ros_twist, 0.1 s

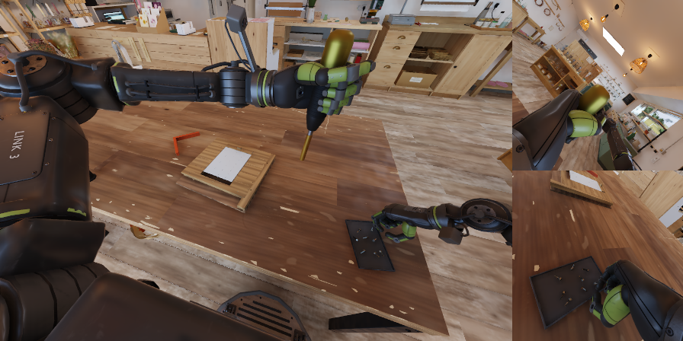R 422 -286 26, -20 4 -98, 68 73 -11, 0, tips 18 37 106, 19 57 108, 7 44 74, -10 40 66, -21 39 60. L 361 -46 451, -69 -72 6, -72 68 -14, 0, tips 36 -65 102, 20 -35 72, 6 -34 72, -9 -29 69, -20 -28 68. Base. Head 17 47. Camera 99 22 545, 65 20 -73, 29 -96 0

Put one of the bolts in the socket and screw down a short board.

right_twist: {linear: {x: 0.001, y: 0.001, z: -0.006}, angular: {x: 0.00, y: 0.00, z: 0.00}}
right_gripper: {position: 0.000}
right_thumb: {thumb_x: 0.000, thumb_y: 0.000, thumb_z: 0.000}
right_index: {index_x: 0.000, index_y: 0.000, index_z: 0.000}
right_middle: {middle_x: 0.000, middle_y: 0.000, middle_z: 0.000}
right_ring: {ring_x: 0.000, ring_y: 0.000, ring_z: 0.000}
right_little: {little_x: 0.000, little_y: 0.000, little_z: 0.000}
left_twist: {linear: {x: 0.000, y: 0.000, z: 0.000}, angular: {x: 0.00, y: 0.00, z: 0.00}}
left_gripper: {position: 0.000}
left_thumb: {thumb_x: 0.000, thumb_y: 0.000, thumb_z: 0.000}
left_index: {index_x: 0.000, index_y: 0.000, index_z: 0.000}
left_middle: {middle_x: 0.000, middle_y: 0.000, middle_z: 0.000}
left_ring: {ring_x: 0.000, ring_y: 0.000, ring_z: 0.000}
left_little: {little_x: 0.000, little_y: 0.000, little_z: 0.000}
cmd_vel: {linear: {x: 0.000, y: 0.000}, angular: {z: 0.00}}
head: {pan: 0.00, tilt: 0.00}
